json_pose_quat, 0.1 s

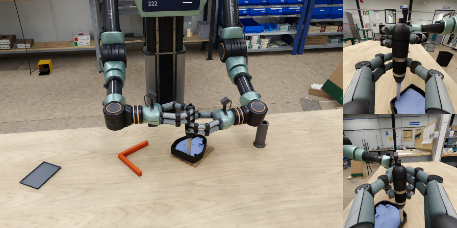R 538 -3 220, 4 100 1, 100 -4 0, 24, tips 0 -22 145, 12 19 146, -12 20 147. L 536 6 171, 10 -100 -3, -100 -10 0, 24, tips 0 21 145, 12 -21 145, -12 -20 146. Base. Camera 1353 -178 720, -84 12 -52, 14 99 0
{"right": {"position": [0.538, -0.003, 0.220], "rotation": [0.492, -0.506, -0.487, -0.514], "gripper": 0.024, "thumb": [0.000, -0.022, 0.145], "index": [0.012, 0.019, 0.146], "middle": [-0.012, 0.020, 0.147]}, "left": {"position": [0.536, 0.006, 0.171], "rotation": [0.468, 0.530, -0.483, 0.516], "gripper": 0.024, "thumb": [0.000, 0.021, 0.145], "index": [0.012, -0.021, 0.145], "middle": [-0.012, -0.020, 0.146]}, "base": [0.000, 0.000, 0.000]}

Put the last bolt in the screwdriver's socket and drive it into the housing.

{"right": {"position": [0.538, -0.004, 0.215], "rotation": [0.492, -0.509, -0.487, -0.511], "gripper": 0.010, "thumb": [0.000, 0.008, 0.131], "index": [0.012, -0.002, 0.137], "middle": [-0.012, -0.005, 0.137]}, "left": {"position": [0.535, 0.006, 0.167], "rotation": [0.469, 0.531, -0.483, 0.514], "gripper": 0.009, "thumb": [0.000, -0.007, 0.132], "index": [0.012, 0.001, 0.136], "middle": [-0.012, 0.002, 0.138]}}
